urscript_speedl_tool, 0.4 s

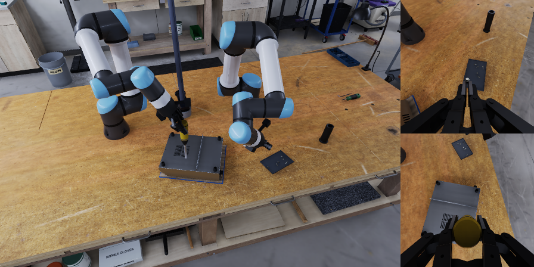R -83 691 771, 48 88 2, 5 -1 -100, 36. L 273 802 780, 52 70 49, 69 0 -72, 3. Camera 999, -1 69 73, 100 2 0

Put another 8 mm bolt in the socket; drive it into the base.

speedl(in_tool([0.207, 0.001, 0.079, 0.01, 0.00, 0.00]), a=5) # right
rq_move(177) # right
speedl(in_tool([-0.036, -0.018, -0.027, 0.77, 0.46, -0.59]), a=5) # left
rq_move(245) # left
